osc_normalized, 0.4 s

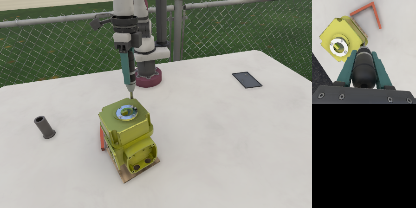R 385 -111 269, 9 -6 -99, -90 42 -11, 35. Camera 866 -125 561, -74 15 -65, 22 97 -4

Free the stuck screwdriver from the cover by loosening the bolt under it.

[-0.012, 0.010, 0.002, -0.028, -0.033, -0.004, 0.35]
